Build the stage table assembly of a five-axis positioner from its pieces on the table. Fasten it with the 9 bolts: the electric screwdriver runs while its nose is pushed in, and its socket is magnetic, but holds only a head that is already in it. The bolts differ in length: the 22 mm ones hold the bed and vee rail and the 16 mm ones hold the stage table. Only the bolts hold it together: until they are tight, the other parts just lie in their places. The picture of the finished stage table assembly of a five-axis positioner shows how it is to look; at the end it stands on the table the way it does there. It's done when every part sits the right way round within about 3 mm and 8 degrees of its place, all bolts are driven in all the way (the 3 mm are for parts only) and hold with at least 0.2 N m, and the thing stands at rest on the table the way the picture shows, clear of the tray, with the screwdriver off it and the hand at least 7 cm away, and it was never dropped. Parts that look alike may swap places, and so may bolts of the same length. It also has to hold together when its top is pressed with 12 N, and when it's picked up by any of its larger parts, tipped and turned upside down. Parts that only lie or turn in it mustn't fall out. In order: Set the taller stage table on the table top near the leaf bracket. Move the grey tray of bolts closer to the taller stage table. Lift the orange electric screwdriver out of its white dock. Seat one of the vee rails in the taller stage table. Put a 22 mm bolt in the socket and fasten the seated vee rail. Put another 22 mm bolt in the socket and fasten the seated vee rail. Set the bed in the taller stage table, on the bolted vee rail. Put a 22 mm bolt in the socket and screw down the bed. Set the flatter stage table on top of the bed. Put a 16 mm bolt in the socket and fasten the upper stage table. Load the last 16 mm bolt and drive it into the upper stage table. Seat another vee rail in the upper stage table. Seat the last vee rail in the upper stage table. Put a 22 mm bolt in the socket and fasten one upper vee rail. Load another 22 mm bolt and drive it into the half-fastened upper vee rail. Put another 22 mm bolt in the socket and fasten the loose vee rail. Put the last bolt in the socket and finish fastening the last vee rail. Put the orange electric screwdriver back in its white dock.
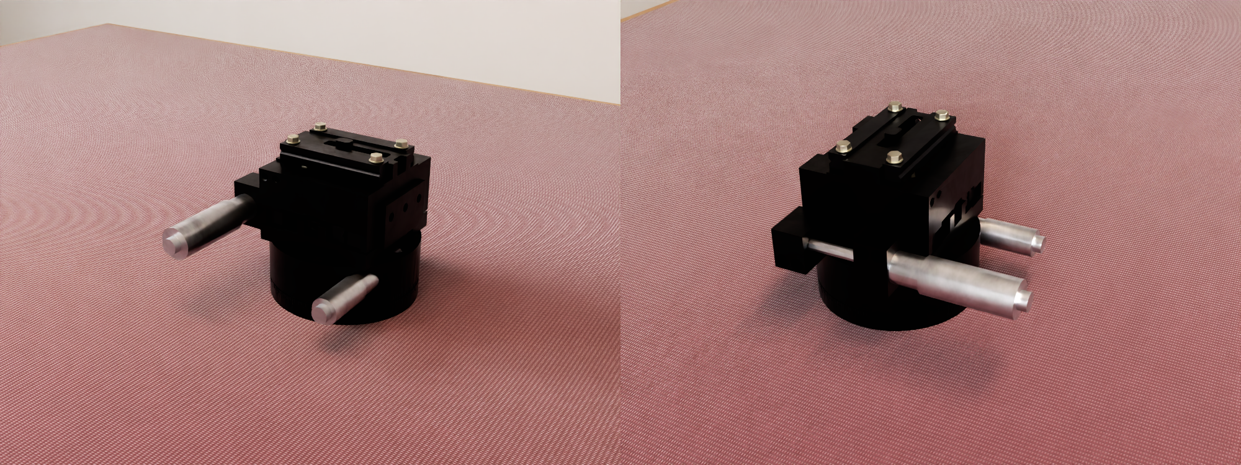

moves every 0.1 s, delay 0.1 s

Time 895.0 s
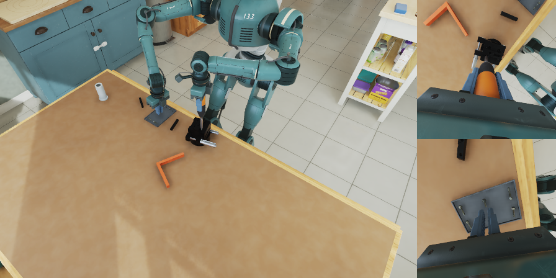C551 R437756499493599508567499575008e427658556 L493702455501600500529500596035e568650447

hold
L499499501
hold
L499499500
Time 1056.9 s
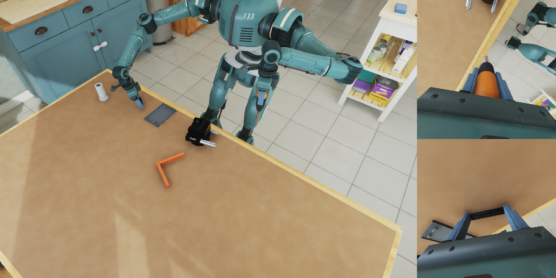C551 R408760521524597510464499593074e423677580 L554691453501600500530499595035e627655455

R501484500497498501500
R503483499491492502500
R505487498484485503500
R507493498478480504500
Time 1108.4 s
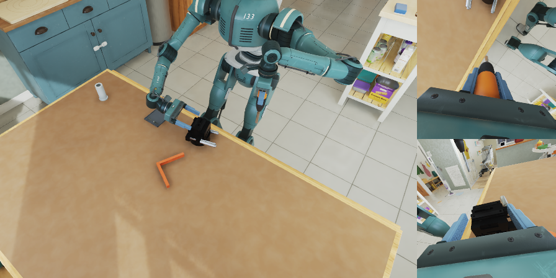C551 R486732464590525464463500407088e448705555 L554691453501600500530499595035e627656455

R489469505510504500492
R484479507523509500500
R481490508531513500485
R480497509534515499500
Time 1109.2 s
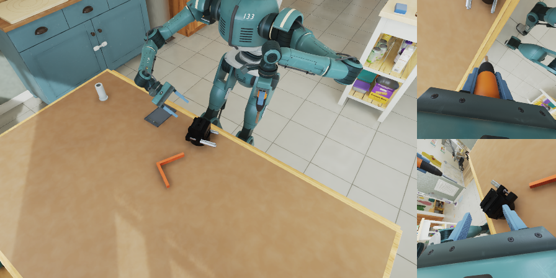C551 R471720470576555465435561454064e431687564 L554690453501600500530499595035e627656455

R479500509531522500494
R480500509530523501500
R480500509529524501494
R479500510528525502500
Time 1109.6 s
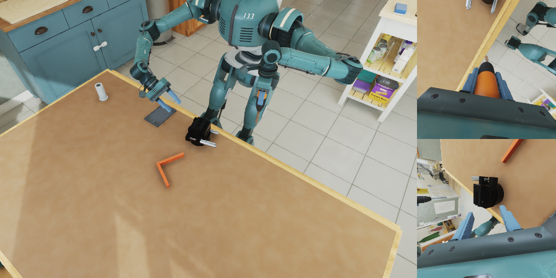C551 R463720473565569469428569502054e427680565 L554691453501600500530499595035e627655455

R479500510527527502494
R480499510526528503500
R481499510524529503494
R481500509523530504500
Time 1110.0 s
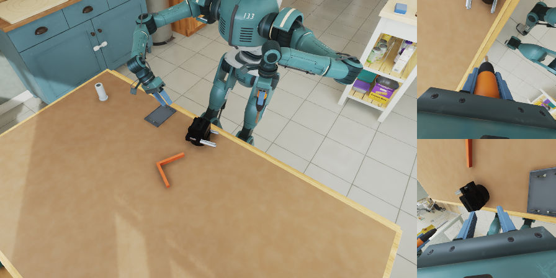C551 R453720477551583476438555556042e425671566 L554691453501600500530499595035e627655455

R480501509522531505494
R479500509520532505500
R479499509518533506494
R480500509516534507500
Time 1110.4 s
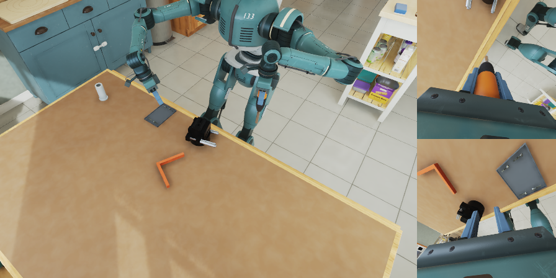C551 R444721481535592483471528592030e424664566 L554691453501600500530499595035e627655455

R481500509515534507494e499484499
R480500510513535508500 Le500499500
R481501509512535508497
R481504508511535509500
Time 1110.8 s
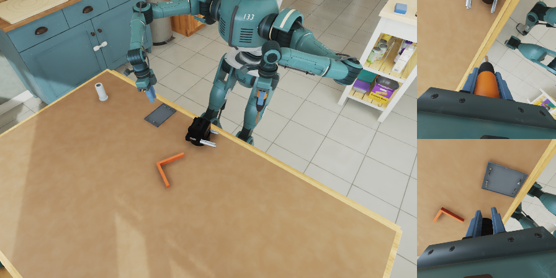C551 R434721485514599491526505596018e423656566 L554690453501600500530500595035e627655455

R483516508510532509495
R484528506508528508500
R489539505505519505500
R494544503502509502500
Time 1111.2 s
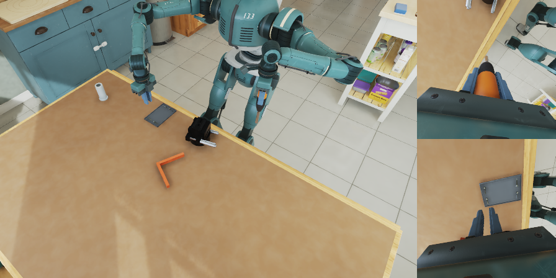C551 R428730488502600500560499580013e424656563 L554691453501600500530499595035e627655455

R498544502
R499540502
R500533501500500501503
R500524500
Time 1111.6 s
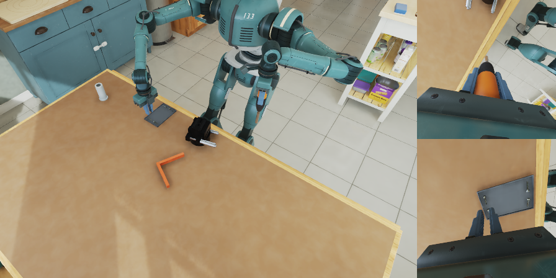C551 R427748489501600501564499577013e426665560 L554690453501600500530499595035e627655455

R500515500500500500497
R500509500
R501506500
R500504500
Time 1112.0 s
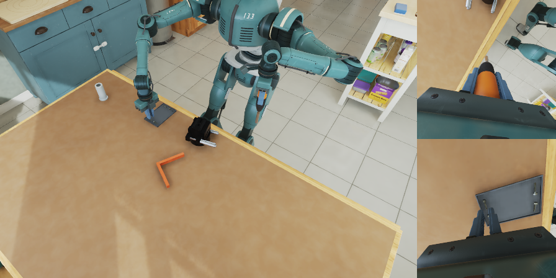C551 R427754489501600501564499577012e428670558 L554691453501600500530499595035e627655455

R500502500
hold
R500500500
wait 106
R497502502500499500500
R494504505
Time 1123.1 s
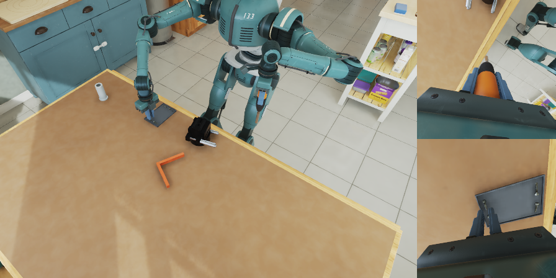C551 R427755489501600501564499577012e428670558 L554691453501600500530499595035e627655455

R493506506499499500500
R495507504
R498506502
R499505500
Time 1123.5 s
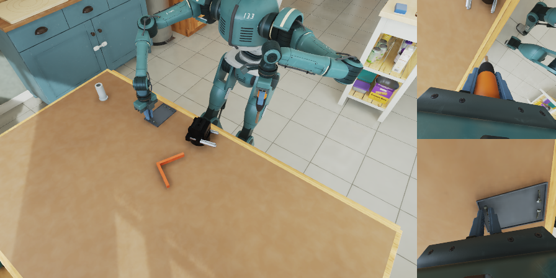C551 R425757491501600500563499578012e427671560 L554690453501600500530499595035e627655455

R500503500
R501502500
hold
hold
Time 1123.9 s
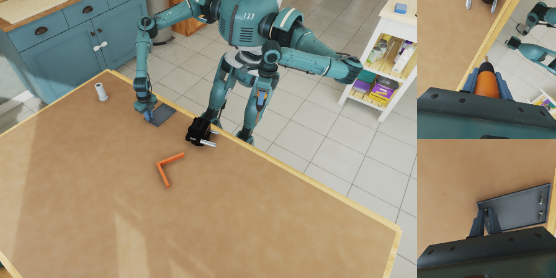C551 R424759491501600500563499578012e427672560 L554691453501600500530499595035e627655455

R500500500500500500496
hold
hold
hold
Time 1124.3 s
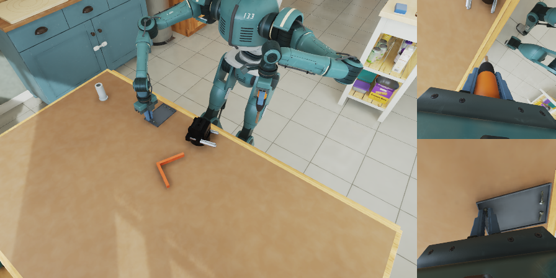C551 R425759491501600500563499578009e427672560 L554691453501600500530499595035e627655455

hold
R501500501
R501500503
R501500503
R501500502500500500503
hold
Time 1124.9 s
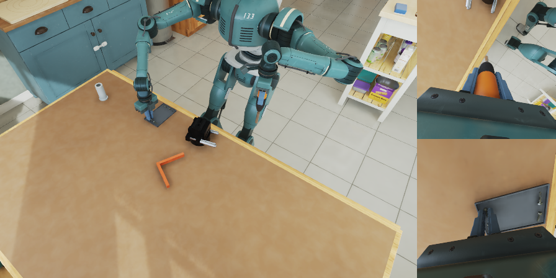C551 R425759492501600500563499578011e427672560 L554691453501600500530499595035e627655455

hold
R501500500502500502500
R502499499503500503500
R503499497502500503500
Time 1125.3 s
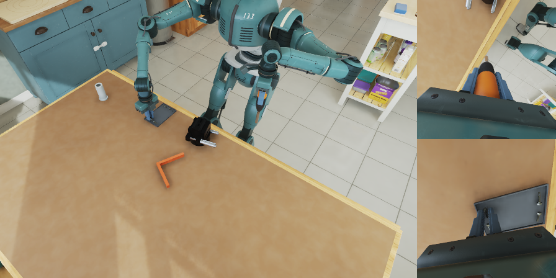C551 R426759492499600502563499578012e427672560 L554690453501600500530499595035e627655455

R502500497502500503500
R501500498
R501500499501500501500
hold
